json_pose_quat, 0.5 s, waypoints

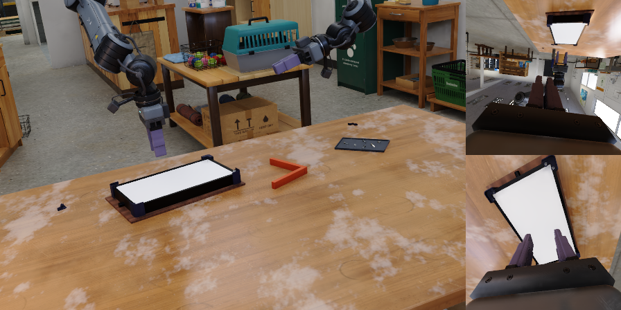R 394 -239 131, -2 5 -100, -98 -20 1, 44. L 225 129 266, 12 -94 -32, 99 10 6, 9. Base. Camera 1740 -187 583, -93 10 -35, 14 99 -10
{"right": {"position": [0.394, -0.239, 0.131], "rotation": [0.013, -0.775, 0.631, 0.024], "gripper": 0.044}, "left": {"position": [0.225, 0.129, 0.266], "rotation": [0.448, 0.559, 0.591, -0.370], "gripper": 0.009}, "base": [0.000, 0.000, 0.000]}

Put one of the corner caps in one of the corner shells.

{"right": {"position": [0.395, -0.239, 0.131], "rotation": [0.013, -0.775, 0.631, 0.025]}, "left": {"position": [0.226, 0.129, 0.266], "rotation": [0.449, 0.558, 0.591, -0.371]}, "base": [-0.023, -0.014, 0.084]}
